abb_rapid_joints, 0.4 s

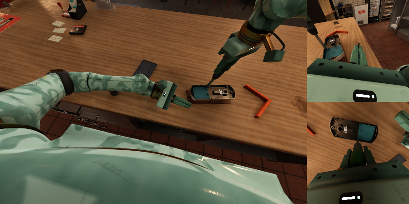R joints 127 39 -114 106 133 -92 52, 503 -181 176, 1 0 -100, -61 80 0, 35. L joints 62 34 -86 111 130 -24 91, 365 -87 87, -13 -97 -19, -92 19 -34, 2. Torso joints 230. Base. Camera 172 14 481, 40 9 -91, 23 -97 0
T_ROB_R: MoveAbsJ [126.9,38.7,-114.4,106.1,132.5,-91.5,51.6], vmax, fine, tool0;
T_ROB_R: g_MoveTo 34.8;
T_ROB_L: MoveAbsJ [62.0,33.6,-85.6,111.3,129.5,-23.5,91.0], vmax, fine, tool0;
T_ROB_L: g_MoveTo 1.5;
Set_torso [230.4];
Set_base [0.0,0.0,0.0];

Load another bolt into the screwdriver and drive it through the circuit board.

T_ROB_R: MoveAbsJ [127.2,38.8,-114.2,106.2,133.0,-92.0,51.0], vmax, fine, tool0;
T_ROB_R: g_MoveTo 24.8;
T_ROB_L: MoveAbsJ [62.0,33.6,-85.6,111.3,129.5,-23.4,91.0], vmax, fine, tool0;
T_ROB_L: g_MoveTo 0.1;
Set_base [0.0,-0.3,0.0];
